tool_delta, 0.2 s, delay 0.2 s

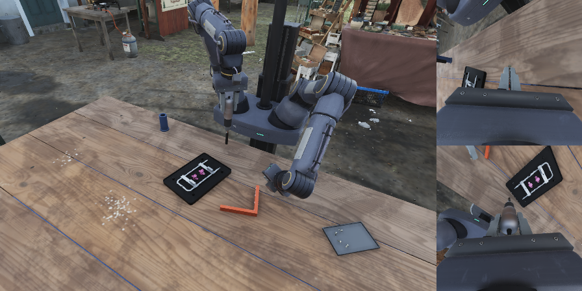R 47 425 751, 0 100 1, -97 0 -25, 34. L 205 651 623, -16 66 74, 67 62 -41, 2. Base. Camera 1474, 1 63 78, 100 -2 0

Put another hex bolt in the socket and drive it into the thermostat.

R500500499500500500466 L474413551519521440499 B500500500
